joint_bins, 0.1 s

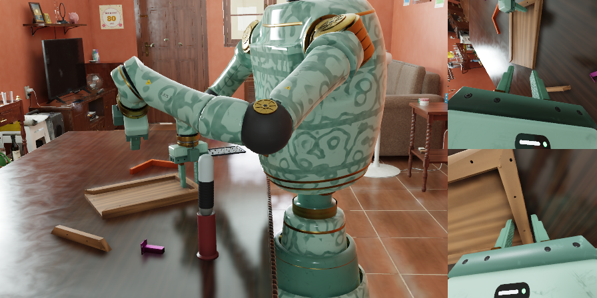R joints 29 48 -57 125 81 -114 -3, 318 -208 24, -1 1 -100, -97 -23 1, 37. L joints 66 36 -56 99 119 -83 -105, 496 55 241, -1 -71 -71, 0 71 -71, 35. Torso joints 323. Base. Camera 571 1116 483, -26 -93 -26, -96 27 -3

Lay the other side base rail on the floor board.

129 129 128 129 129 127 129 85 128 128 128 128 128 128 128 82 128 128 128 128
